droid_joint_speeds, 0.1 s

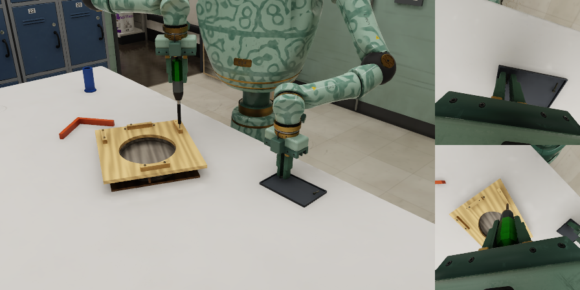R joints 78 38 -87 126 111 -112 101, 345 -125 976, -1 0 -100, -40 92 0, 30. L joints 30 35 -51 95 74 -104 52, 404 223 775, 0 0 -100, 40 92 0, 10. Torso joints 381. Base. Camera 1433 482 1402, -81 -36 -46, -40 91 0

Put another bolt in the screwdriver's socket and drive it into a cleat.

[-0.04, -0.02, -0.01, -0.03, -0.05, 0.02, -0.02, 0.86, -0.02, 0.01, 0.00, 0.01, -0.01, 0.02, -0.01, 0.91, 0.000, 0.000, 0.000, 0.00]
